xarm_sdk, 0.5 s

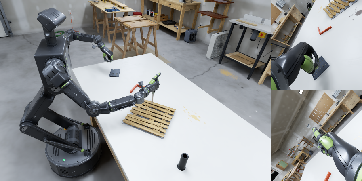R 678 -171 265, 23 97 11, 96 -24 12, 0, tips 68 93 79, 22 40 73, 5 34 64, -12 32 62, -28 41 72. L 405 294 166, 0 0 -100, -85 52 0, 0, tips 17 -40 106, 19 -53 107, 6 -44 69, -10 -41 61, -21 -40 56. Base. Camera 274 -1210 942, 21 78 -59, 97 -23 4
right.set_servo_cartesian([677.7, -171.4, 264.5, 48.7, -80.7, -152.2])
right.set_gripper_position(0)
right.move_thumb(68.3, 93.4, 79.0)
right.move_index(22.0, 40.3, 72.6)
right.move_middle(4.9, 34.3, 64.5)
right.move_ring(-11.6, 32.1, 62.2)
right.move_little(-27.8, 41.5, 71.9)
left.set_servo_cartesian([405.0, 294.1, 165.7, -179.9, -0.1, -121.3])
left.set_gripper_position(0)
left.move_thumb(17.3, -39.9, 106.0)
left.move_index(19.0, -52.9, 107.5)
left.move_middle(6.0, -43.5, 68.9)
left.move_ring(-10.0, -41.2, 61.3)
left.move_little(-21.0, -39.7, 55.9)
base.move(0.0, 0.0, 0.0)

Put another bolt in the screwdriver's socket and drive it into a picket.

right.set_servo_cartesian([685.2, -182.8, 257.8, 49.1, -81.2, -153.9])
right.set_gripper_position(2)
right.move_thumb(64.7, 95.2, 79.4)
right.move_index(21.6, 41.9, 68.2)
right.move_middle(4.9, 36.7, 59.2)
right.move_ring(-11.9, 34.3, 58.7)
right.move_little(-27.8, 41.4, 70.6)
left.set_servo_cartesian([401.5, 291.3, 172.5, -180.0, -0.2, -124.8])
left.move_thumb(17.0, -40.0, 105.9)
left.move_index(19.1, -51.5, 106.8)
left.move_middle(5.9, -43.7, 69.2)
left.move_ring(-10.0, -41.4, 60.6)
left.move_little(-20.7, -39.7, 56.1)
base.move(0.1, -0.1, 0.0)
